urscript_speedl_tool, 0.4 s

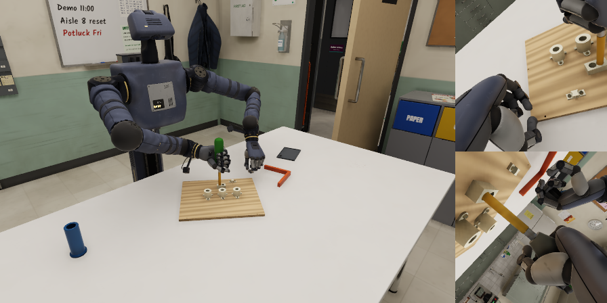R -2 492 949, 55 8 -83, 82 15 55, 0, tips 36 63 103, 19 34 72, 6 33 72, -9 28 69, -21 28 68. L 91 583 1088, -16 99 -6, -33 0 94, 3, tips 17 -34 107, 18 -61 108, 7 -44 74, -10 -40 66, -21 -39 60. Camera 624, 0 41 91, 100 0 0

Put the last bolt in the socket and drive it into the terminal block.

speedl(in_tool([-0.011, 0.001, -0.002, -0.01, 0.00, 0.00]), a=5) # right
rq_move(255) # right
set_thumb([0.000, 0.000, 0.000]) # right
set_index([0.000, 0.000, 0.000]) # right
set_middle([0.000, 0.000, 0.000]) # right
set_ring([0.000, 0.000, 0.000]) # right
set_little([0.000, 0.000, 0.000]) # right
speedl(in_tool([0.000, 0.000, 0.000, 0.00, 0.00, 0.00]), a=5) # left
rq_move(247) # left
set_thumb([0.000, 0.000, 0.000]) # left
set_index([0.000, 0.000, 0.000]) # left
set_middle([0.000, 0.000, 0.000]) # left
set_ring([0.000, 0.000, 0.000]) # left
set_little([0.000, 0.000, 0.000]) # left
